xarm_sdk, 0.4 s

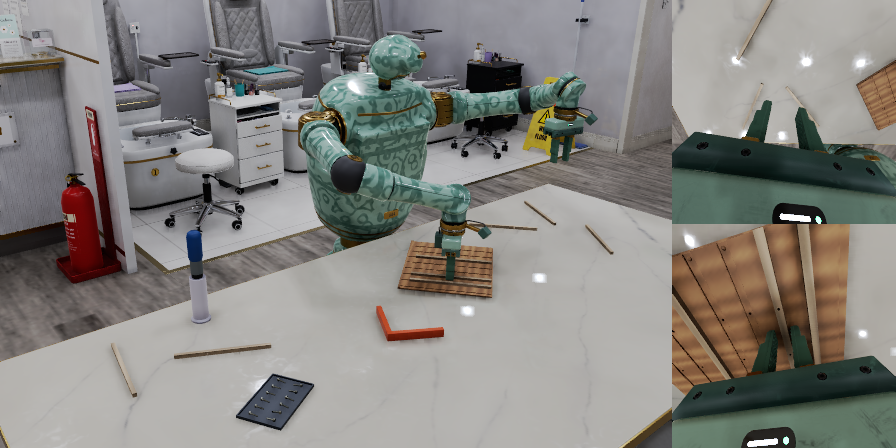R 513 -107 23, 0 0 -100, 64 -77 0, 20. L 482 379 247, -1 0 -100, -20 -98 0, 35. Base. Camera 1597 -1322 816, -74 56 -38, 61 79 0
right.set_servo_cartesian([513.3, -106.7, 23.1, -179.8, -0.2, 39.8])
right.set_gripper_position(156)
left.set_servo_cartesian([481.7, 379.1, 247.1, 179.8, 0.3, -11.8])
left.set_gripper_position(268)
base.move(0.0, 0.0, 0.0)

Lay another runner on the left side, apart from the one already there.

right.set_servo_cartesian([514.1, -106.9, 47.2, -179.7, -0.1, 39.7])
left.set_servo_cartesian([513.2, 425.9, 175.7, 180.0, -0.3, -22.3])
left.set_gripper_position(283)
